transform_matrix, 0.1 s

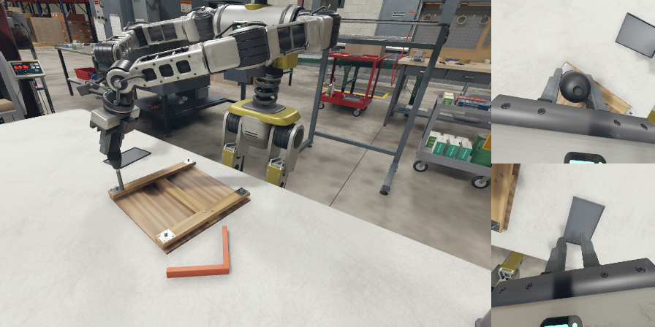R 409 -311 172, 0 0 -100, 58 -82 0, 24. L 548 -129 174, 11 -40 -91, -96 -26 0, 36. Base. Camera 857 522 481, -73 -49 -48, -58 82 4
right matrix: 0.816 0.578 0.001 0.409 0.578 -0.816 -0.003 -0.311 -0.001 0.003 -1.000 0.172; gripper: 0.024
left matrix: 0.238 -0.965 0.110 0.548 -0.878 -0.262 -0.400 -0.129 0.415 -0.002 -0.910 0.174; gripper: 0.036
base: 0.000 0.000 0.000

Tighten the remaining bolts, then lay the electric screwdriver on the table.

right matrix: 0.816 0.578 0.000 0.410 0.578 -0.816 -0.003 -0.311 -0.002 0.002 -1.000 0.172
left matrix: 0.241 -0.965 0.102 0.547 -0.878 -0.261 -0.401 -0.129 0.414 0.007 -0.910 0.169; gripper: 0.025
